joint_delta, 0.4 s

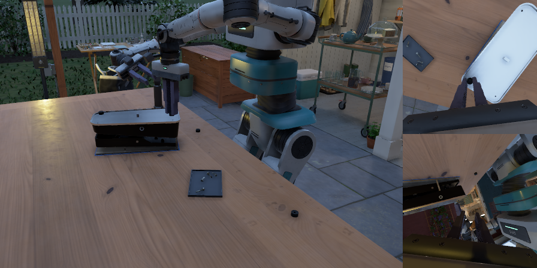R joints 61 48 -71 59 -29 99 -78, 447 -201 959, -35 92 -20, -87 -23 45, 30. L joints 105 24 -111 100 101 -72 102, 441 80 908, 0 -1 -100, 50 -86 1, 17. Torso joints 360. Base. Camera 754 1157 1282, -34 -86 -38, -93 37 0

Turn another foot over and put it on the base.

R500499499498500500499500 L491494493497490502503483 B500500500
